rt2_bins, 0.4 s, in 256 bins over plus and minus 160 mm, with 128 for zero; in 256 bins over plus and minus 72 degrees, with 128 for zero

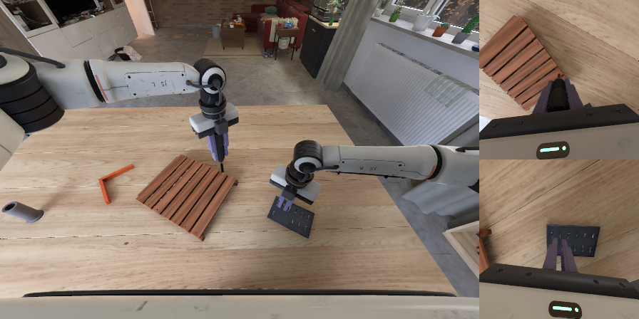R 386 -156 43, 0 0 -100, -57 -82 0, 10. L 520 68 164, 0 0 -100, 57 -82 0, 29. Base. Head 0 50. Camera 147 0 579, 64 0 -77, 0 -100 0

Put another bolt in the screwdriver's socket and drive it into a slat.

0 132 124 117 128 128 130 235 131 129 125 128 128 128 255 128 128 128 128 128
